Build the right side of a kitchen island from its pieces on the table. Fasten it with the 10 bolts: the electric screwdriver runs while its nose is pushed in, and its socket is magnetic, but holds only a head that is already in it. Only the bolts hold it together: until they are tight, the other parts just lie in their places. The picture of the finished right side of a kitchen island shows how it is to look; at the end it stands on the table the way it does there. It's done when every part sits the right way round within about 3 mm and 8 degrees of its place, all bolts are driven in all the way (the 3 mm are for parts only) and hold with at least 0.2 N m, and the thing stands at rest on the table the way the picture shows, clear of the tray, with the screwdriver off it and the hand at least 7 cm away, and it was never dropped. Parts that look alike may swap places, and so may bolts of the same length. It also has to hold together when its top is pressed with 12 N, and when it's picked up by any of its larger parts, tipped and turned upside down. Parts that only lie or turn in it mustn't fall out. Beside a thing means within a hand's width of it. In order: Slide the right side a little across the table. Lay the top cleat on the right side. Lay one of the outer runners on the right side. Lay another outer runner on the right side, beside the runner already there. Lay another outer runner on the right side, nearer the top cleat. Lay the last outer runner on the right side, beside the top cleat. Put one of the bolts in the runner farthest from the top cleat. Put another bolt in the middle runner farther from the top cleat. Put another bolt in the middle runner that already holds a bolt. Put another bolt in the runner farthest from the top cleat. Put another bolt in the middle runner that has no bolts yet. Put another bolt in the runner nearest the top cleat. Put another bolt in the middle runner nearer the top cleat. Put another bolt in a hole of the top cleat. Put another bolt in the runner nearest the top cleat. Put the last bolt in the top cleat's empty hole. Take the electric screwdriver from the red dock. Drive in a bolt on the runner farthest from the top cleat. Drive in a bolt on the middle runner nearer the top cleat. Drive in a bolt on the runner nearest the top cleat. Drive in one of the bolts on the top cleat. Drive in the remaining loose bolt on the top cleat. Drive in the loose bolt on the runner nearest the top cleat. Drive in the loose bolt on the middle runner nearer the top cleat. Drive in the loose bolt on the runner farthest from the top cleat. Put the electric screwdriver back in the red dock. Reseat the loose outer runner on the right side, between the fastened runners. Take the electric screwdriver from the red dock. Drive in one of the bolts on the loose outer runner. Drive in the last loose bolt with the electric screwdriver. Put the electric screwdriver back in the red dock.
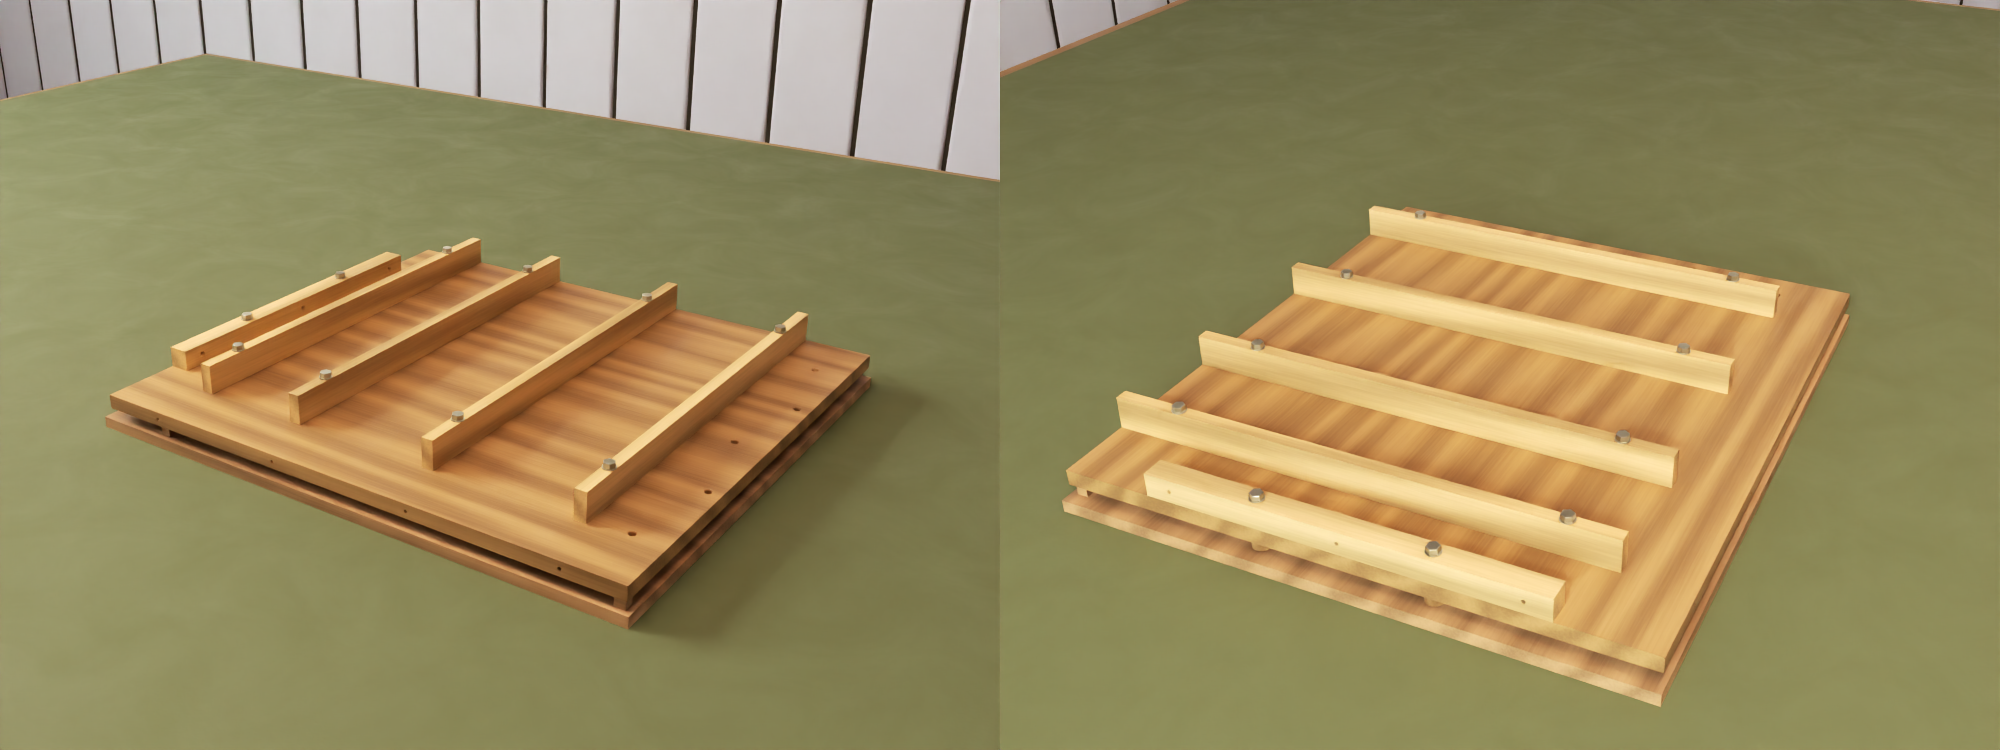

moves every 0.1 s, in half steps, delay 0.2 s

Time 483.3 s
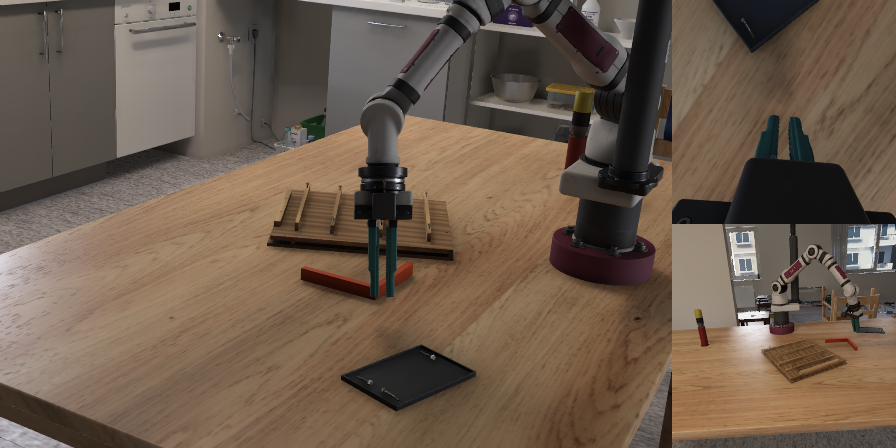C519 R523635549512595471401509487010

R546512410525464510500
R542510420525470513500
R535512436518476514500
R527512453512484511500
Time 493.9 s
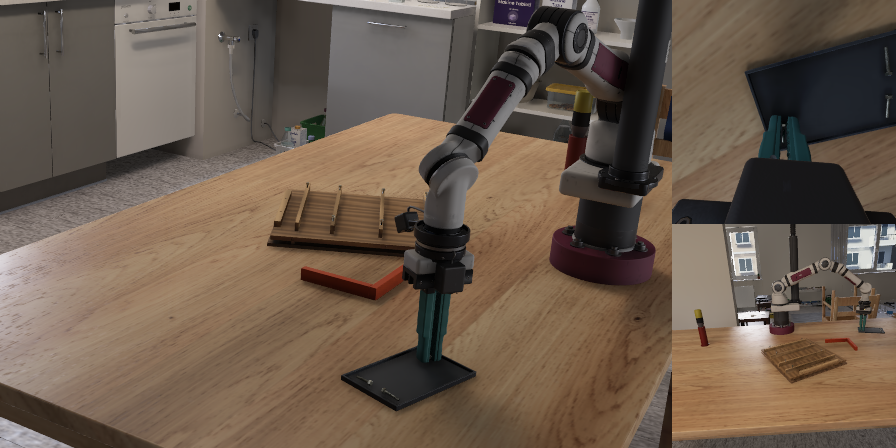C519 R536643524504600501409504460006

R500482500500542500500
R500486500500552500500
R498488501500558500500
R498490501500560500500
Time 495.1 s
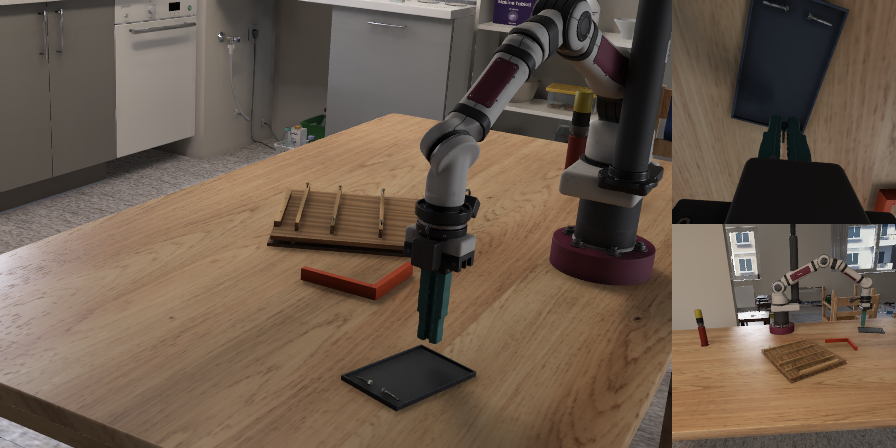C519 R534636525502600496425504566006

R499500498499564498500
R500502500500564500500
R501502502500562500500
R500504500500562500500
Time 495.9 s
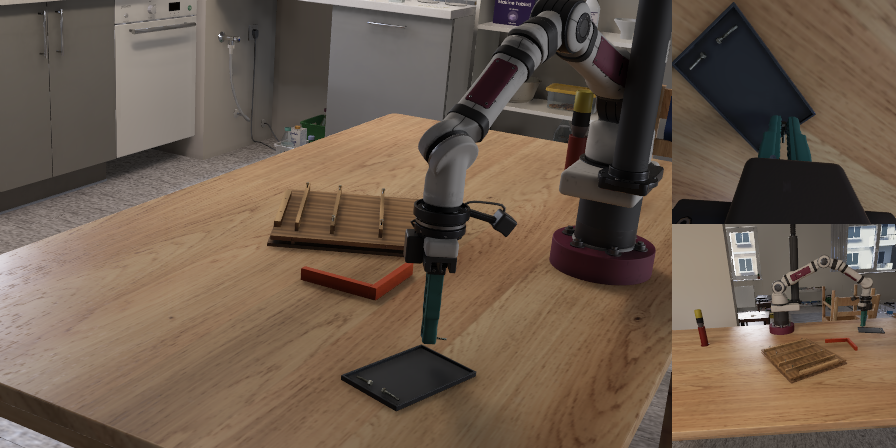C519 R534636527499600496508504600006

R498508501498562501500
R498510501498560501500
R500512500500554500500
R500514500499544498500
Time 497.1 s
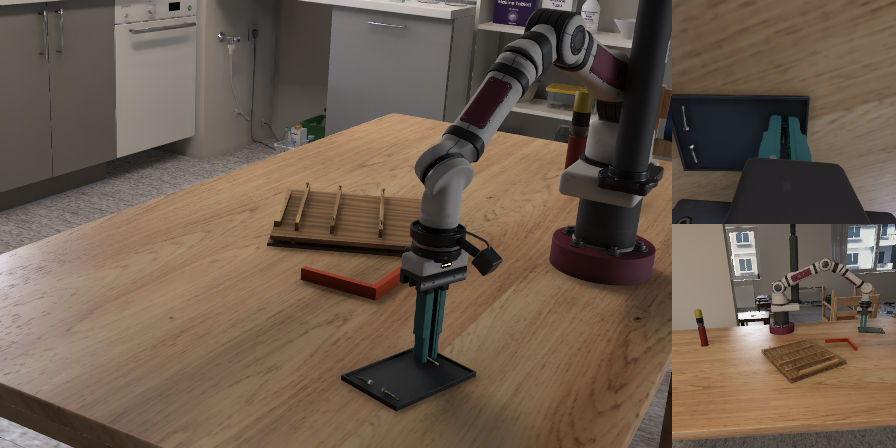C519 R535643527496600498577504564006

hold
hold
R500500500500500500515
R500500500500500500507
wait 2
R500500500500500500495
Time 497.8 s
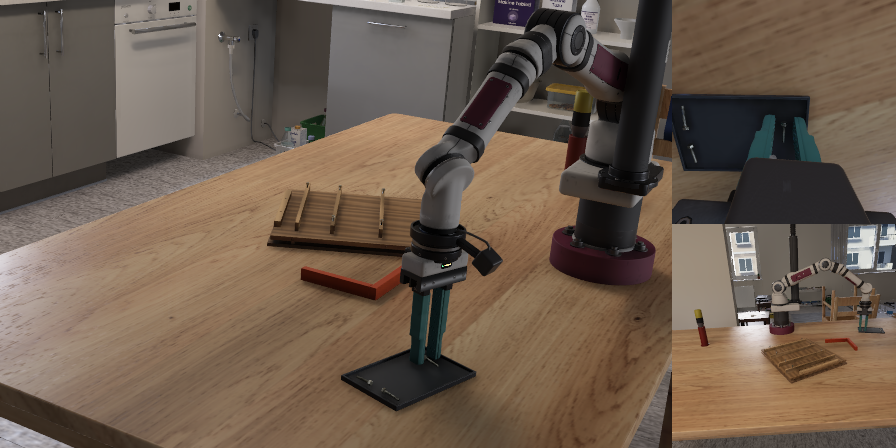C519 R535643527496600498577504564021

hold
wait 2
R500500500500500500497
hold
hold
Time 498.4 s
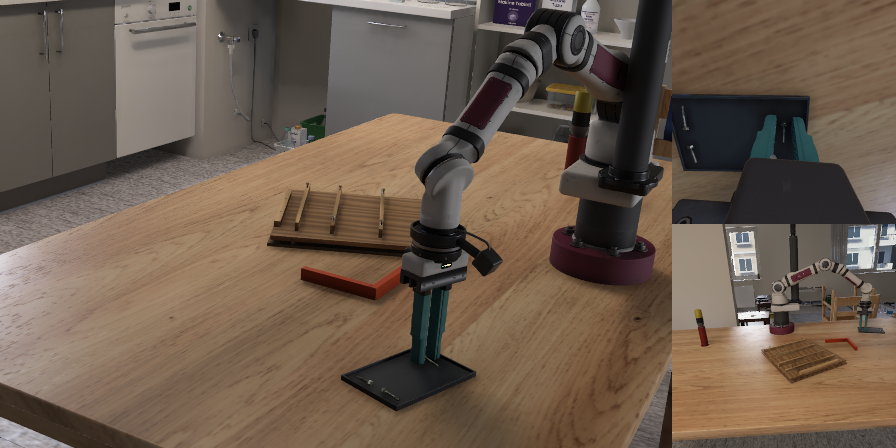C519 R535643527496600498577504564016

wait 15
R500498500
R500494500
R500488500499500498500
R502482499497500495500
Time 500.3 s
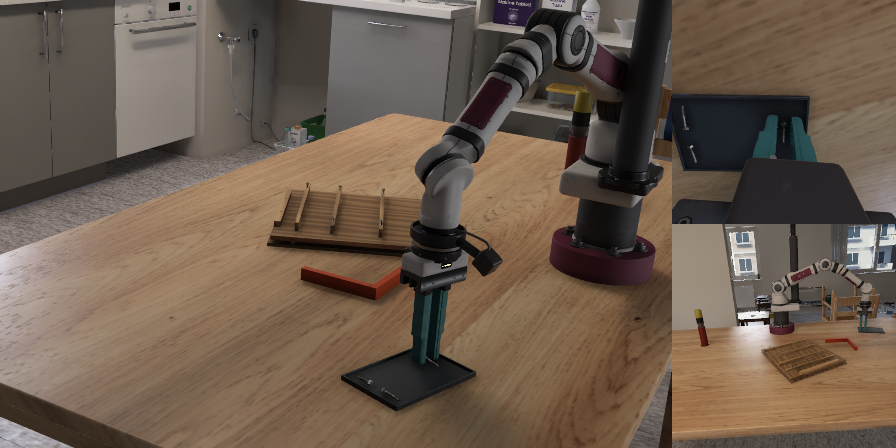C519 R535643527496600498577504564013

R503478501489500490500
R503480501481498481500
R504482502473496472500
R504484500465496466500
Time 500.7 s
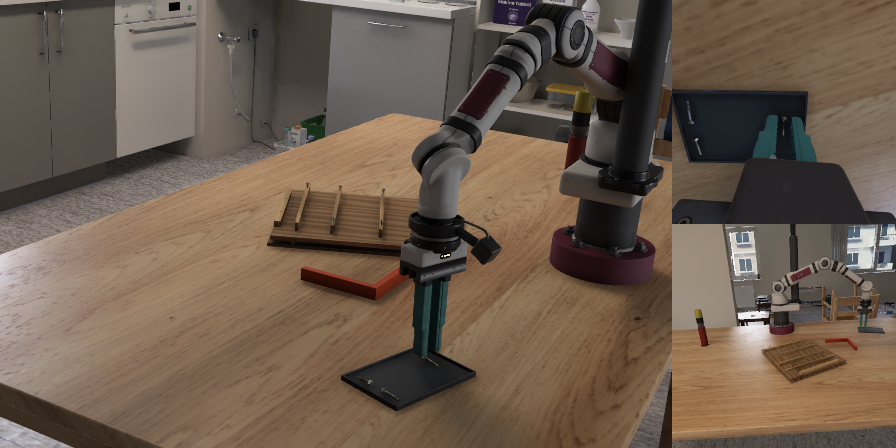C519 R536639527501600492577504564013

R503488498457498461500
R502494496451498460500
R501500494449496459500
R500504496450496461500
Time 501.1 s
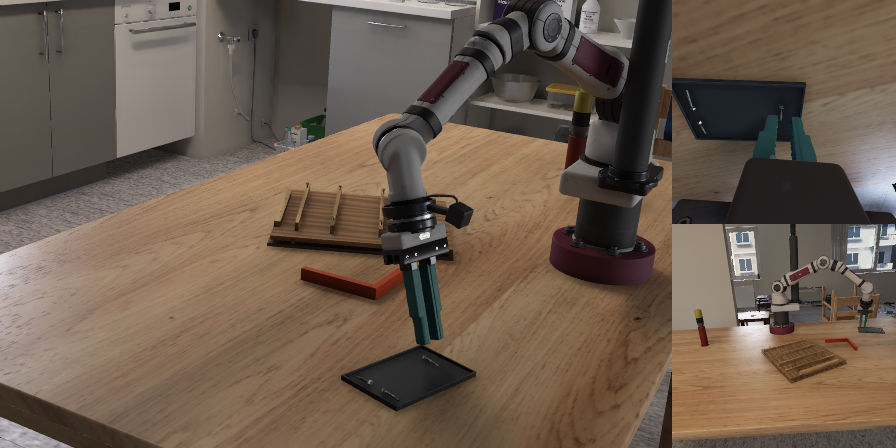C519 R538636526526591468576502565013

R499508498456498466500
R498510501465500474500
R498510501477500481500
R498508501486500490500
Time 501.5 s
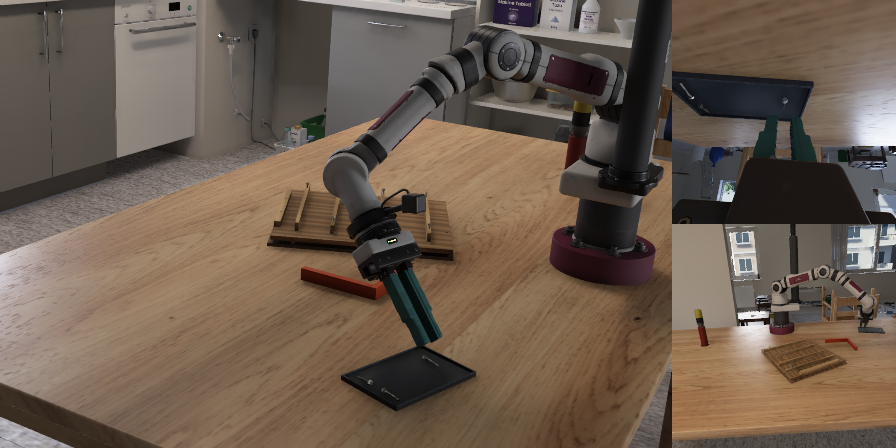C519 R539637524547567442575504566013

hold
R500500500497500499500
R500500500
hold
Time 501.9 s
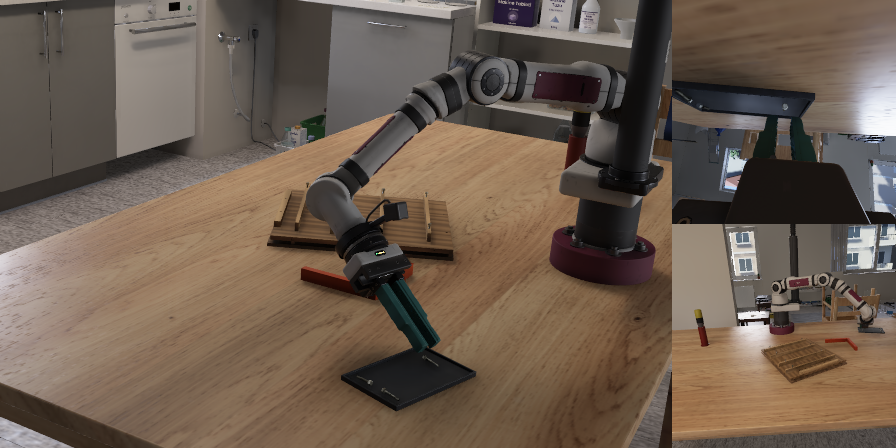C519 R539638523551558437575505566013

hold
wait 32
R500504500
R500510500
R500514500
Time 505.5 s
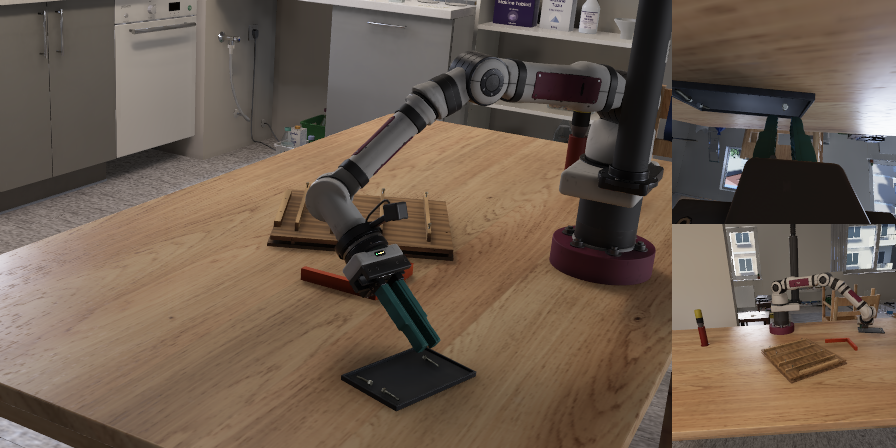C519 R539638523551558437575505566013

R500514500
R500512500
R499510498
hold
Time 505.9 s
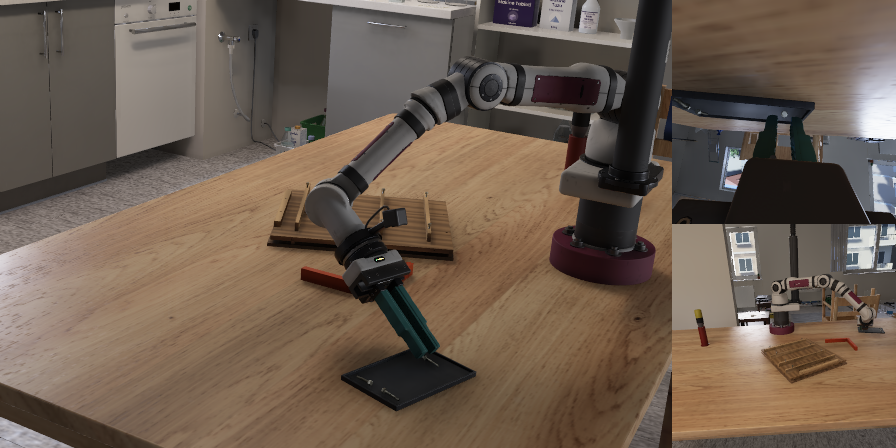C519 R539640523551558437575505566013

hold
hold
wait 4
R500502500502500499496
hold
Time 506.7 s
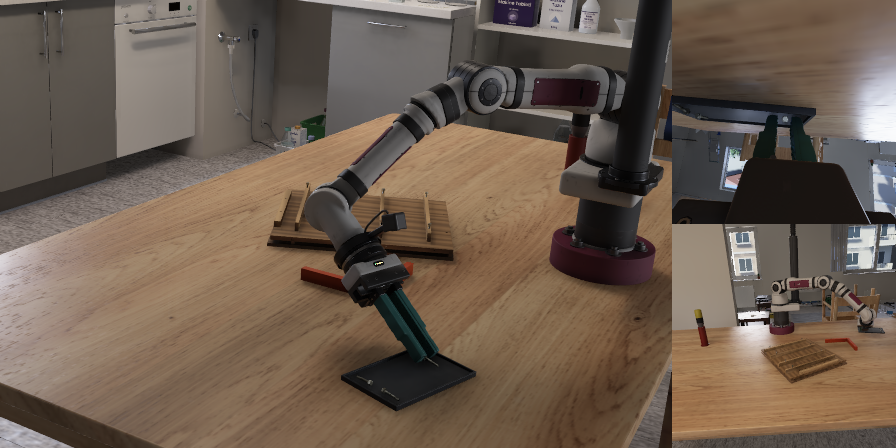C519 R538641523551558436575505566013

hold
R501502502500500500497
hold
R500502500
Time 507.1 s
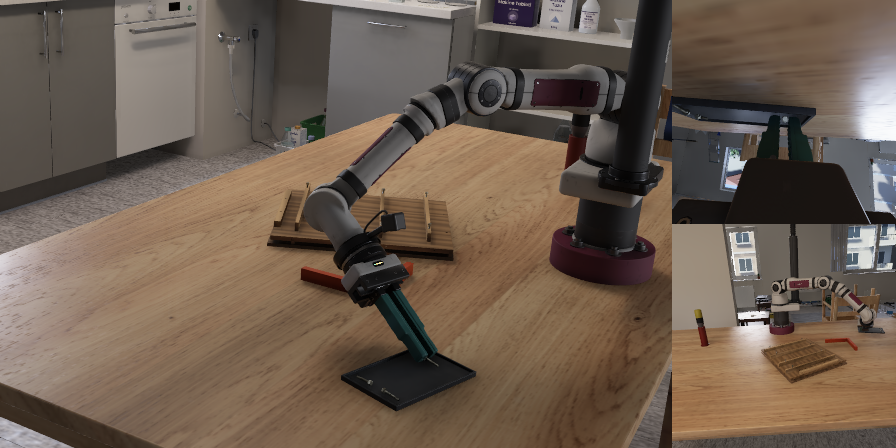C519 R539641523552558437575504566007

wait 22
R500500500501500502497
R500496500
R498490501
R498484504
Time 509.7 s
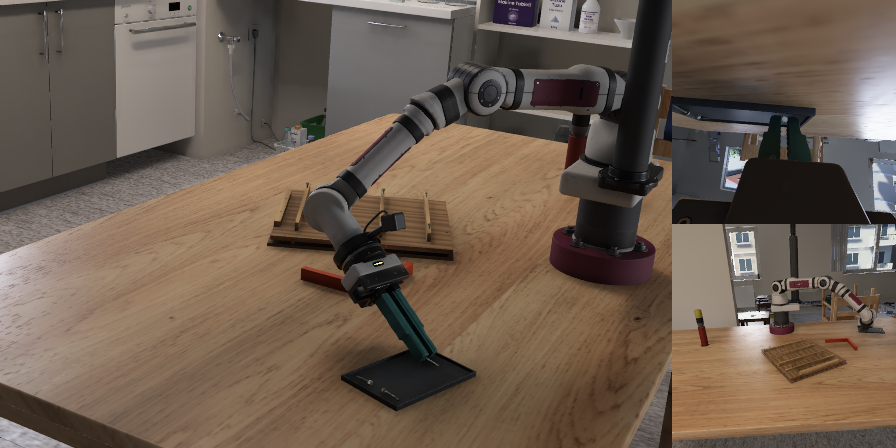C519 R539641523551558437575505566006

R490480511502498503500
R479476523504496510500
R466478540507494515500
R451482558510490520500
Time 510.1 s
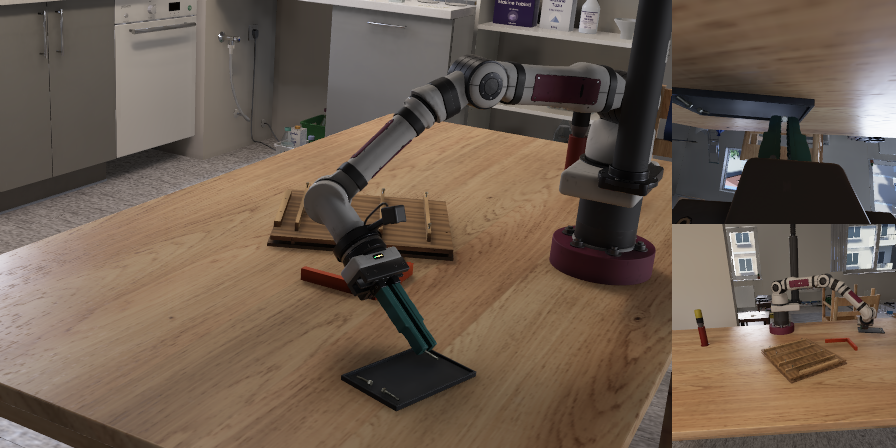C519 R537638525551560438575505566006

R439484573510488524500
R434484583512488528500
R432486592515488528500
R434488598516486530500
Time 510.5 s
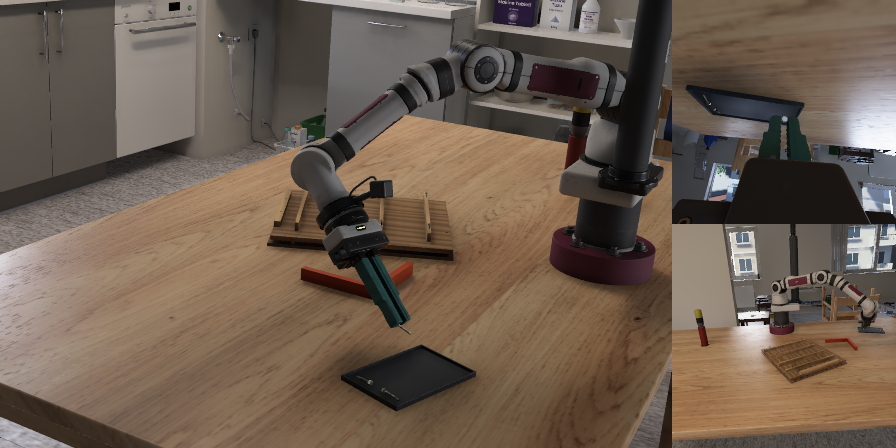C519 R526634538545570445569512571006

R436490601516486530500
R438490602516486530500
R441492602515486528500
R445492605515486528500
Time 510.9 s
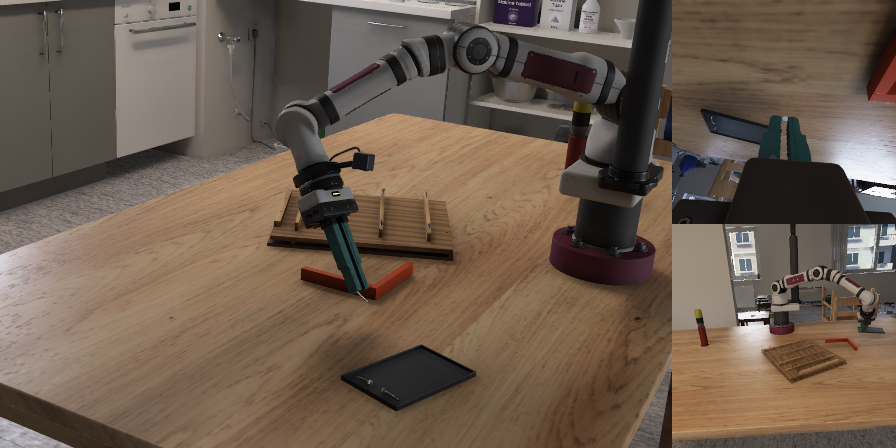C519 R511632558533583456559518578006

R449492607516486530500
R451494610516486530500
R454494611515486528500
R458494611515488528500
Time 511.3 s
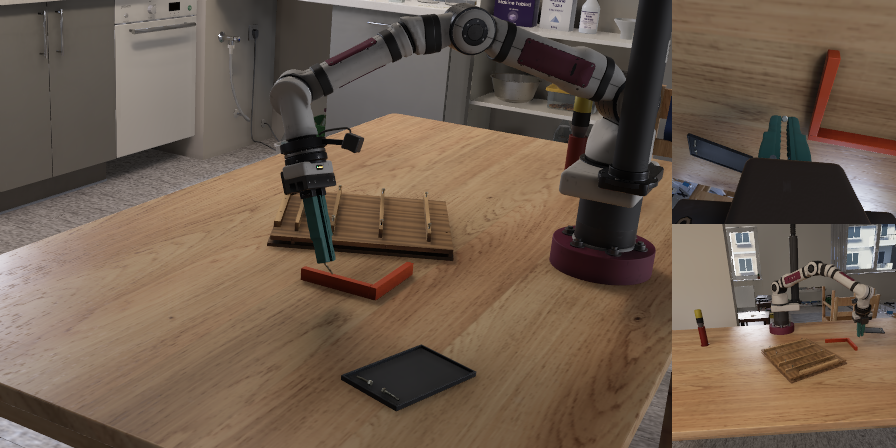C519 R499631580518593467547521585006

R461494611516488530500
R465494611516486530500
R469494613515486528500
R472496614515486528500
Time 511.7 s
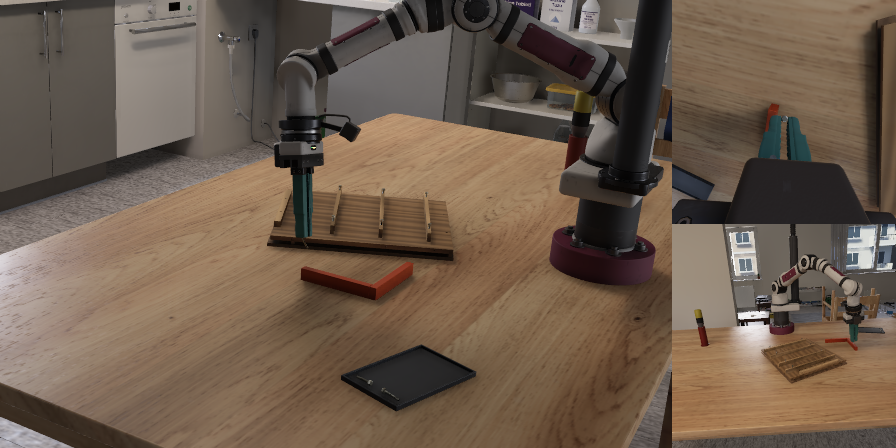C519 R490629604501597477535521591006

R476496614515488528500
R479496614516488530500
R482496612513486529500
R489498611513486529500
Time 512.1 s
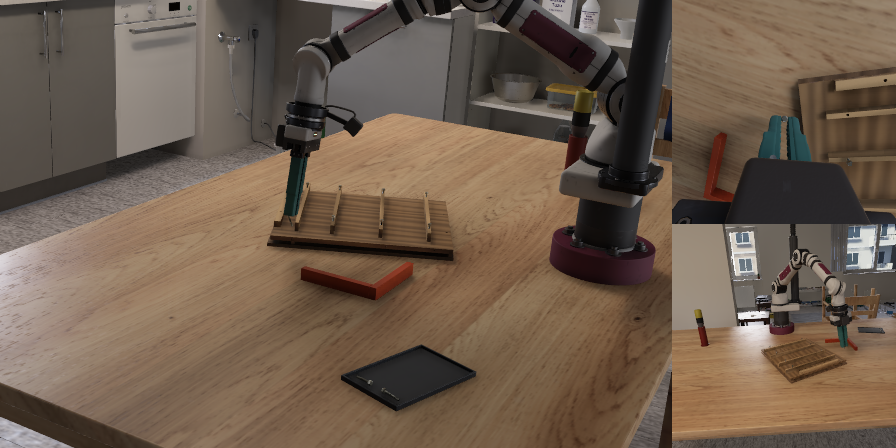C519 R483628627483597485523519596006

R492498609513488529500
R493498606515488528500
R497502601514490527500
R502506591514492522500
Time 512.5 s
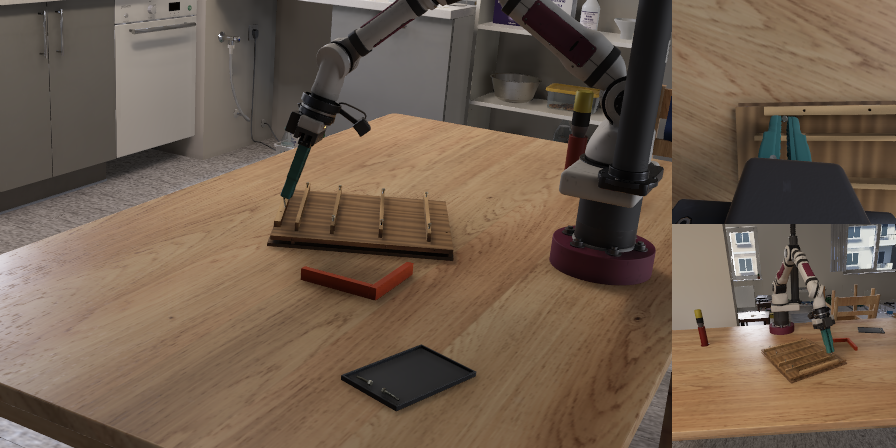C519 R479627650464593490510514599006

R504510575512494516500
R505512553509496511500
R505514530507498507500
R503512512
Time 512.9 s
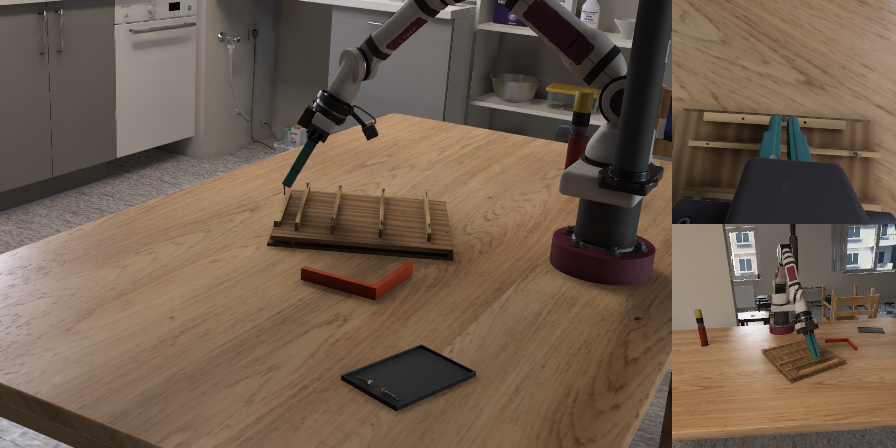C519 R479628667452588495502507600006

R500508504
hold
hold
hold
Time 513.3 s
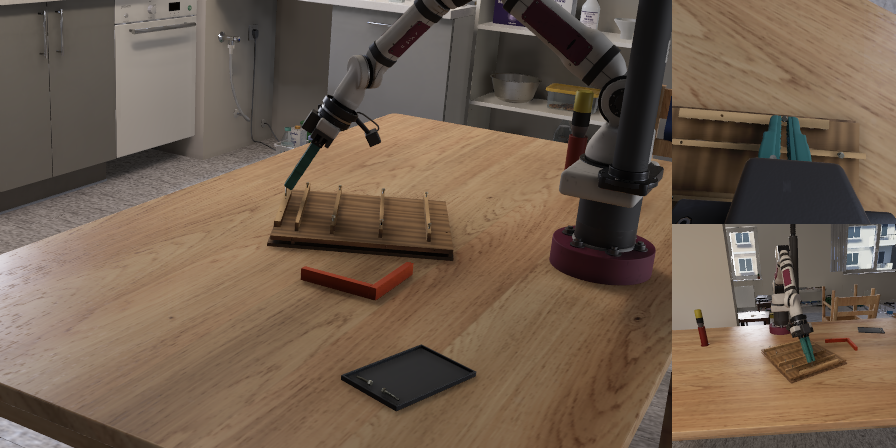C519 R479630670450586497501505600006

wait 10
R500504500
R500512500
R500512500
hold
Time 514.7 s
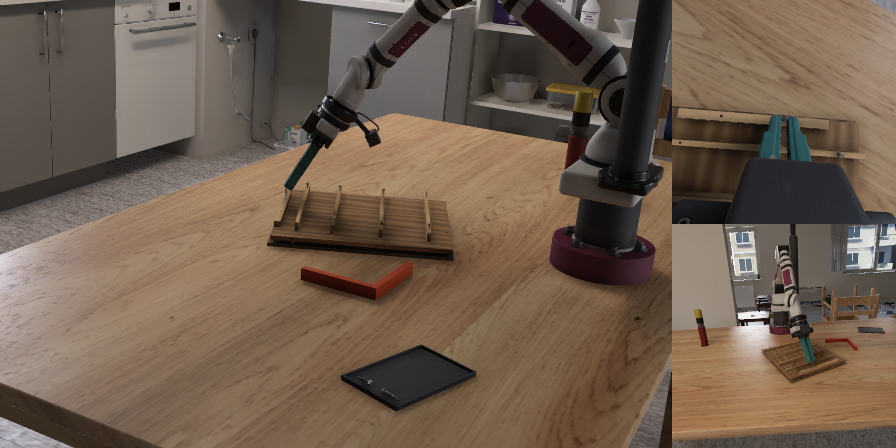C519 R479630670450586497501505600006

hold
hold
hold
hold
hold
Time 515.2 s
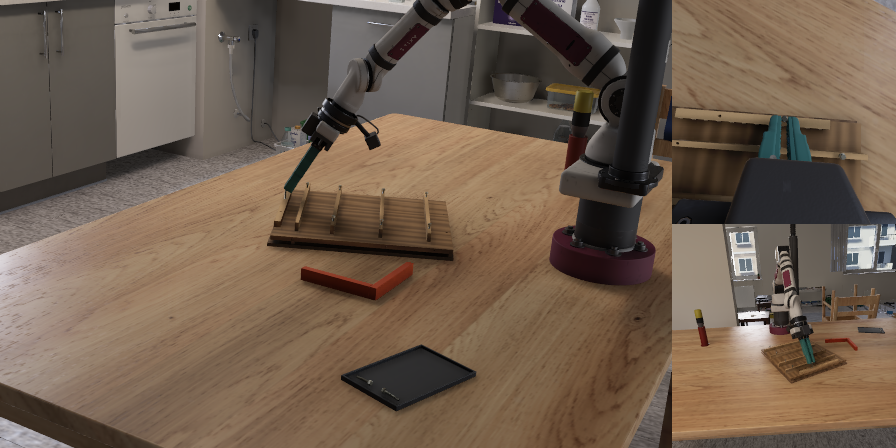C519 R479631670450586497501505600006

R502500499
R502496499
R499494503
R500496507
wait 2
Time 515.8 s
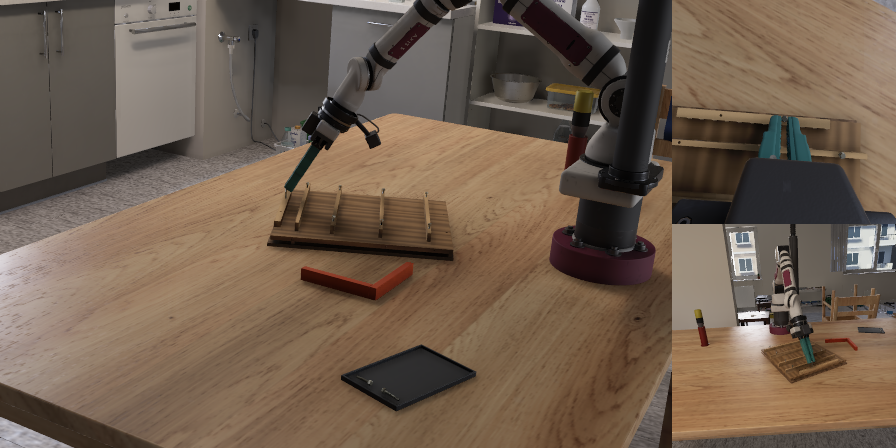C519 R479630670450586497501505600006

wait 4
R500502500
R500506500
R500508500
hold
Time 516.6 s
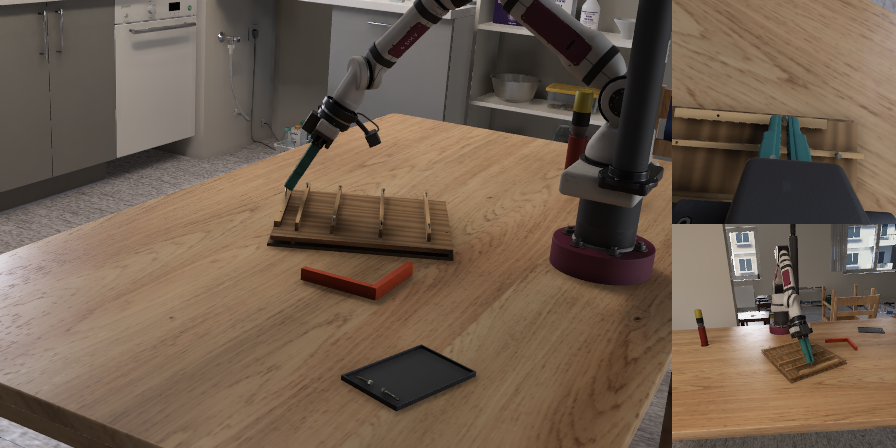C519 R479630670450586497501505600006

hold
hold
hold
hold
hold
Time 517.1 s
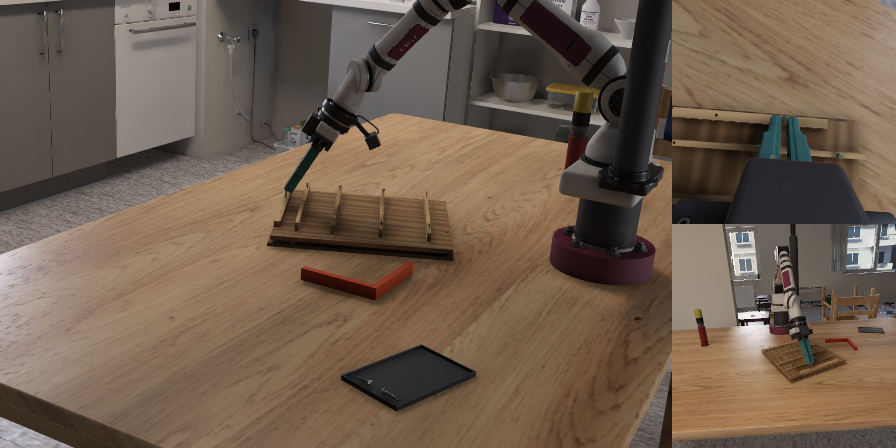C519 R479631670450586497501505600006

hold
R500502500
R500504500
R500508500
R500510500
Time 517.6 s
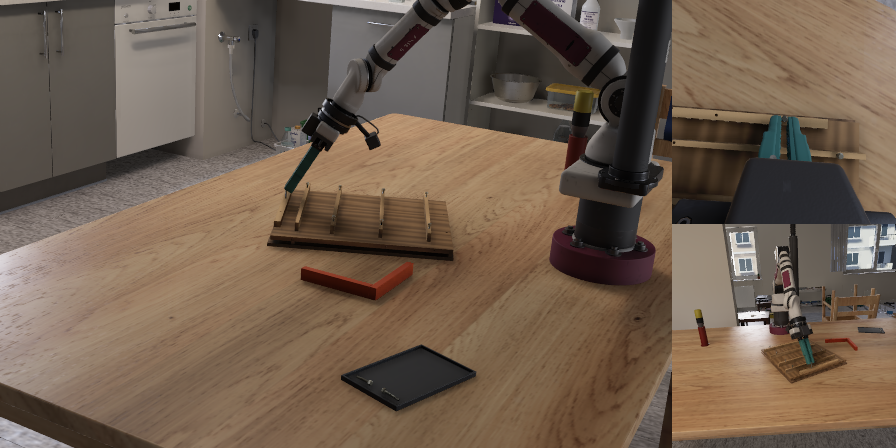C519 R479632670450586497501505600006

R500512500
R500510500
R500506500
R500504500
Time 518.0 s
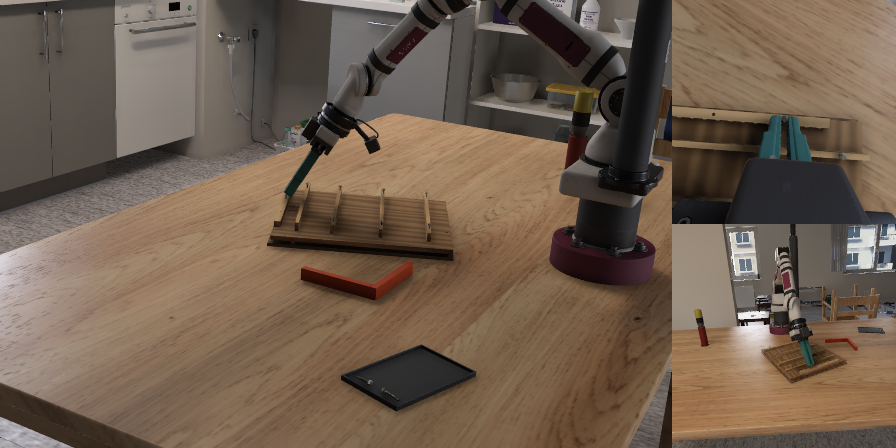C519 R479634670450586497501505600006

hold
hold
hold
hold
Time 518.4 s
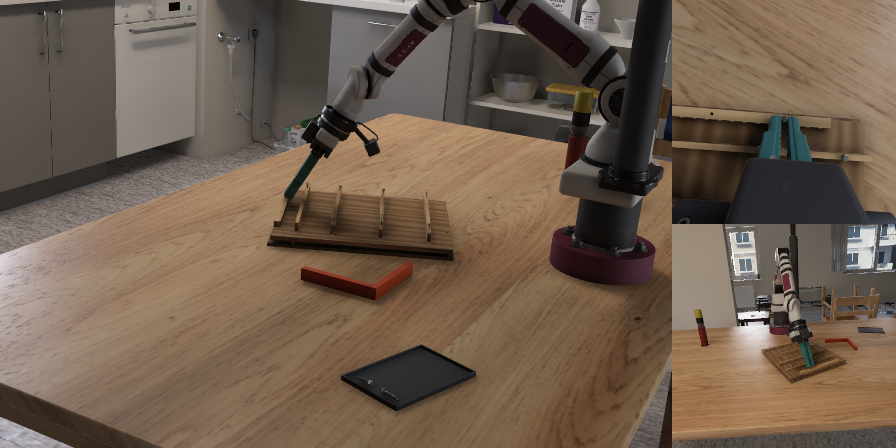C519 R479634670450586497501505600006

hold
hold
R500504500
hold
hold
R500502500
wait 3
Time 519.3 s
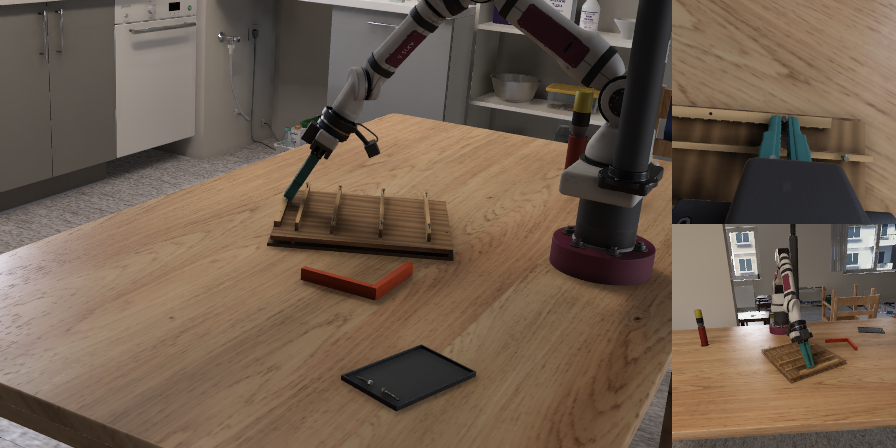C519 R479635671450586497502505600006

hold
R500500500498500501507
hold
hold
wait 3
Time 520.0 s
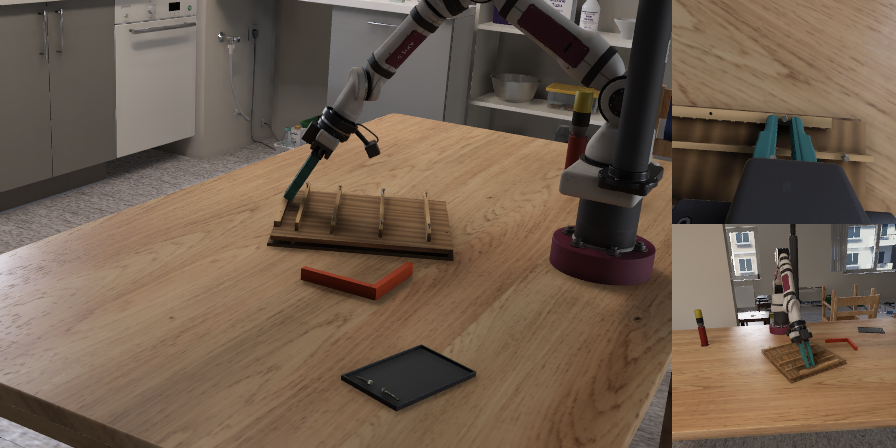C519 R479635671449586496501505600013

hold
hold
hold
hold
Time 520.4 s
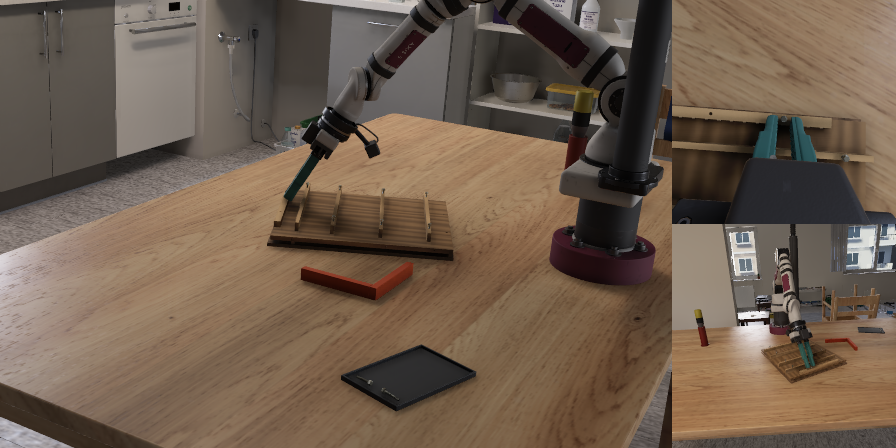C519 R479635671449586496501505600013

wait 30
R500498500
R502496499
R503492501
R504488500
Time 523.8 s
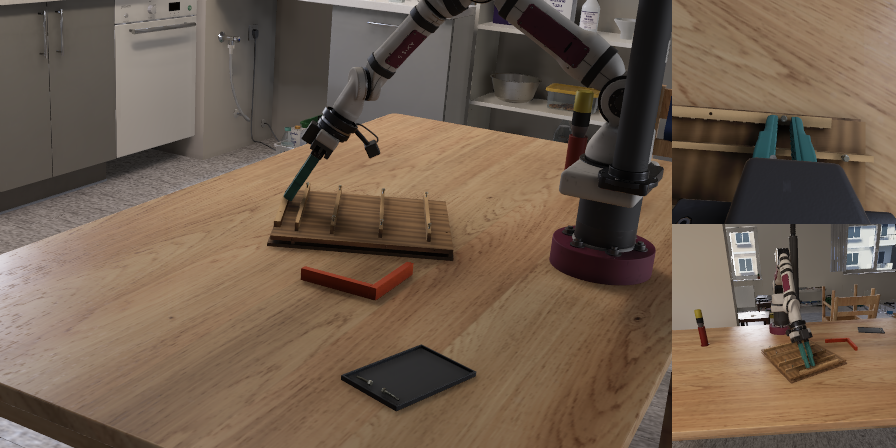C519 R479635671449586496502505600013

R506486499
R506482494499502498500
R502482487498502497500
R498488473497504495500
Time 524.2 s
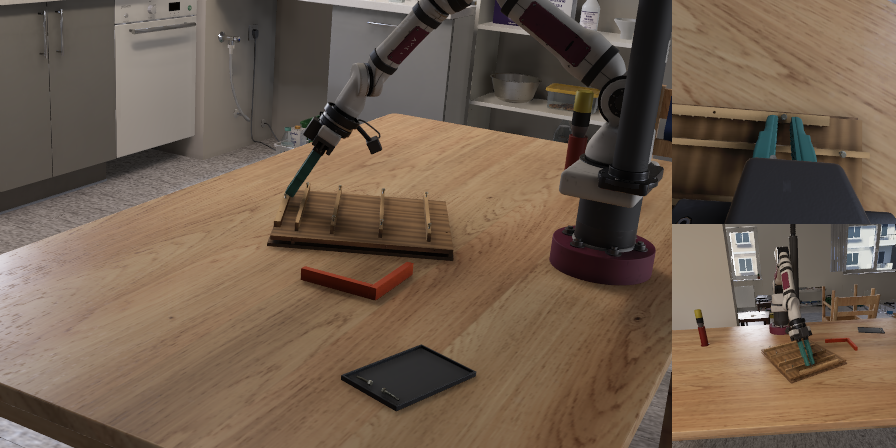C519 R480632670449586496502505600013

R493494458494508494500
R487500437492514491500
R483502423488516489500
R481504413487518487500
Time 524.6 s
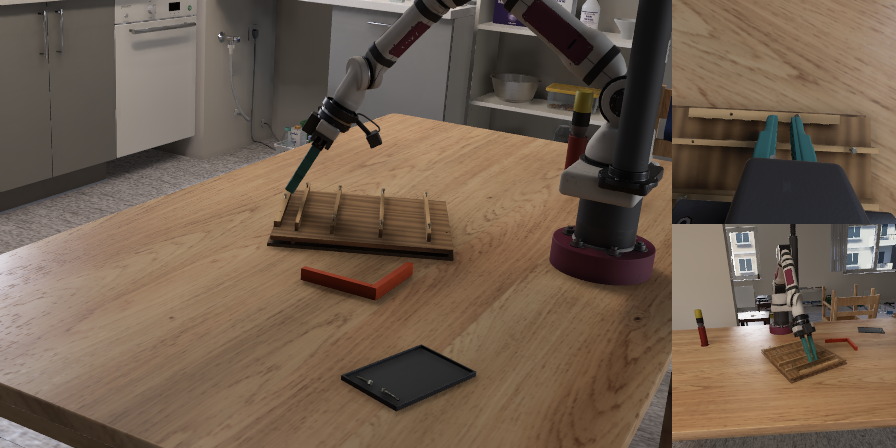C519 R480630664453588496507508599013

R483504405487520487500
R484506399487522487500
R487506395486522485500
R490506393486522485500
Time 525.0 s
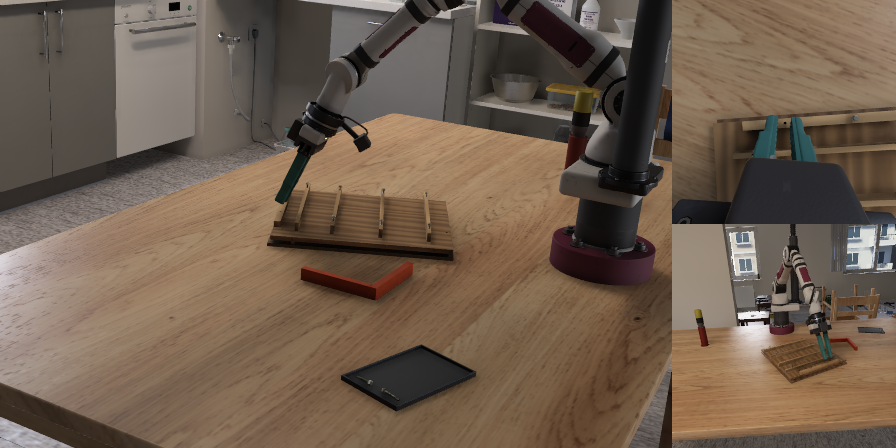C519 R477631645461592495521514597013

R494504391486522485500
R498506391486522485500
R503506390484522486500
R507506390485522488500
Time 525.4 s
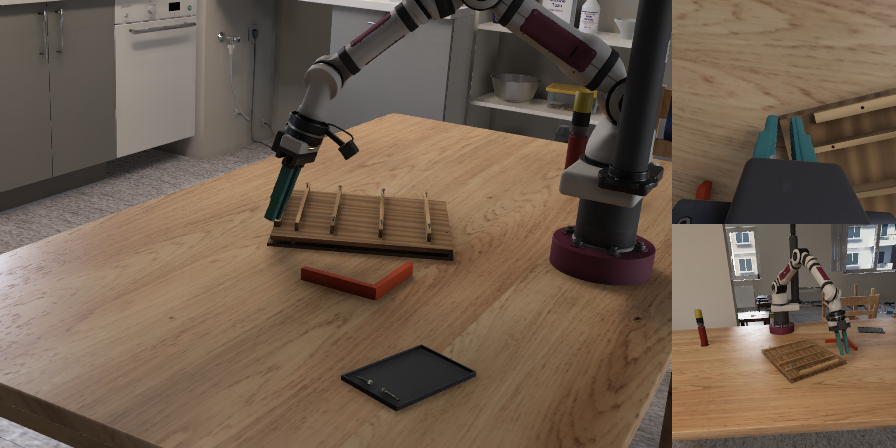C519 R476633623470595493538519590013

R509506389485522488500
R513506388484522486500
R516504389484522486500
R519504390484520486500
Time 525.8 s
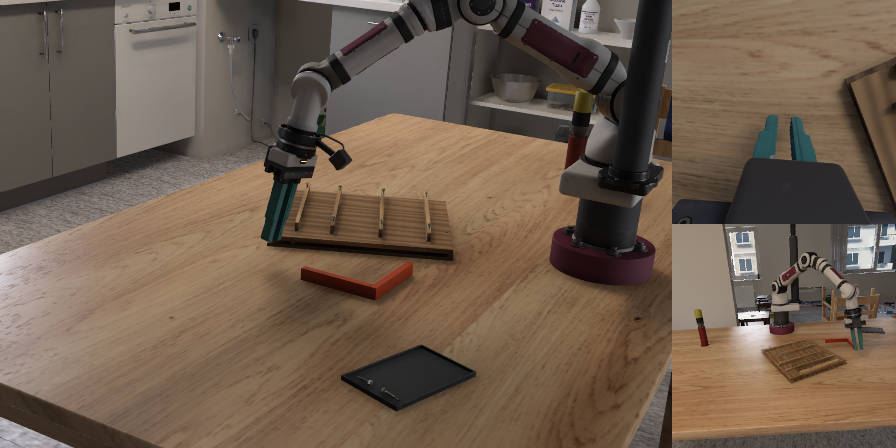C519 R478634600478597488554522581013

R523506389486520485500
R526504390486522485500
R527502392484522486500
R532504393484520486500
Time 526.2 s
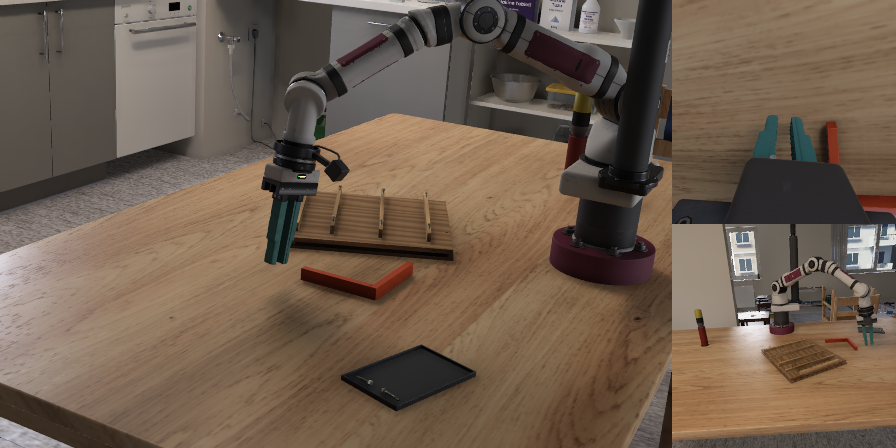C519 R483635577486598483569522569013

R535504393484520486500
R540504393484522486500
R542504394484522486500
R544504397484520486500
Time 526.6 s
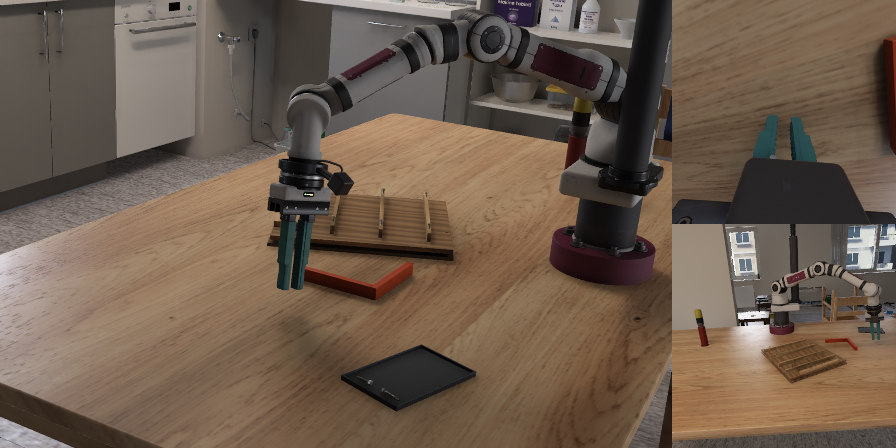C519 R491636555492597476580520556013

R547502401484520486500
R550502403484520486500
R553502404484522486500
R556502404484522486500
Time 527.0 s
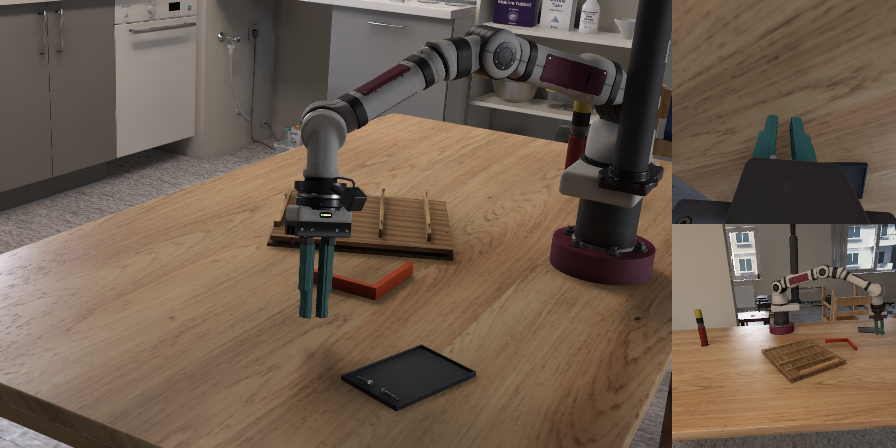C519 R501637534497595468590516541013

R558502408485520488500
R557504413485520488500
R553504422487518487500
R543506440489514490500
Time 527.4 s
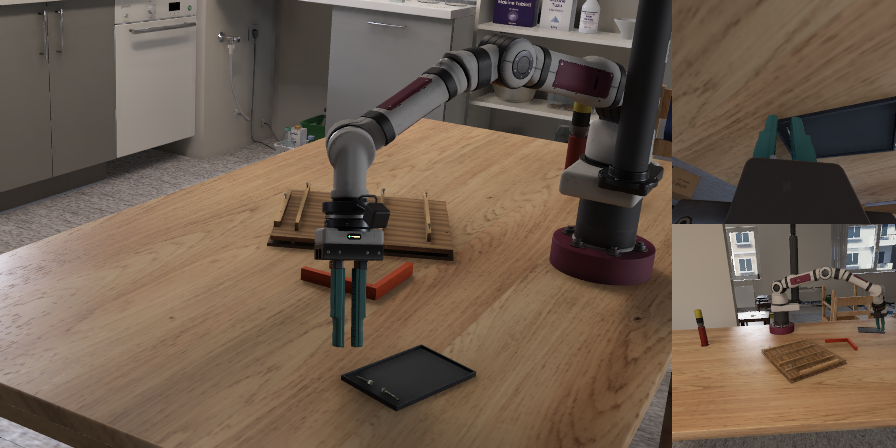C519 R513638514501592460596511526013

R532508457491510494500
R519508474494506494500
R509506488
hold
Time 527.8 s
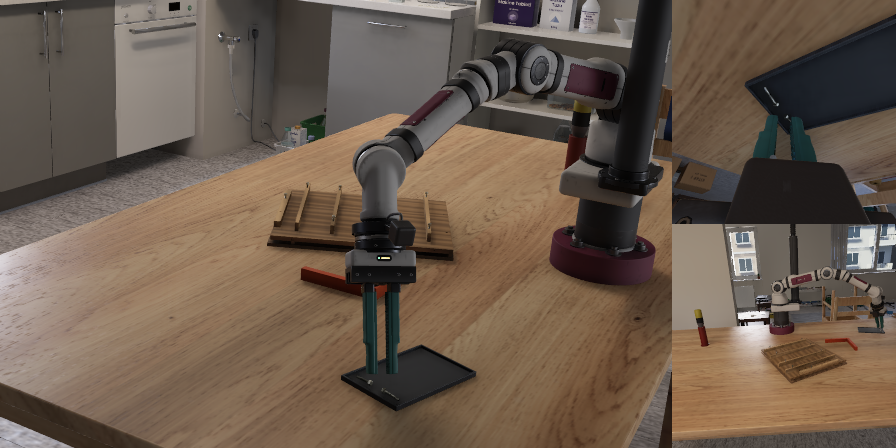C519 R522639502503589455598506517013

R499500498498500501500
hold
hold
R500500500
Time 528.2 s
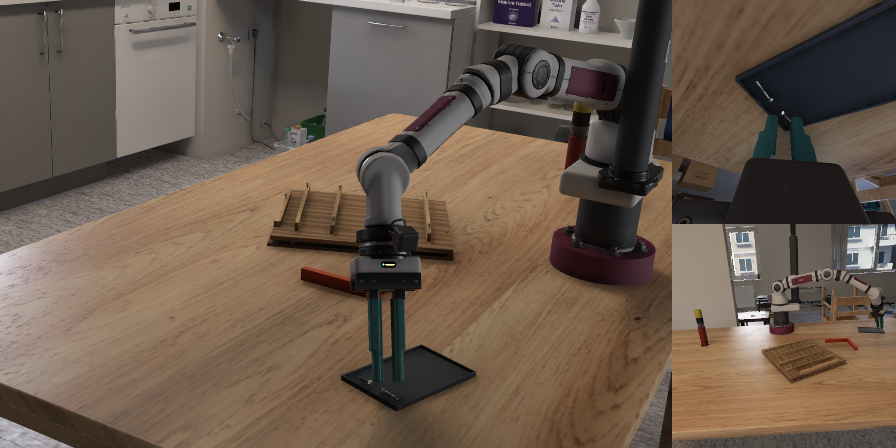C519 R523640501503589454599505516013

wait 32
R500502500500502500500
R499508498500504500500
R499512498500504500500
R500512500
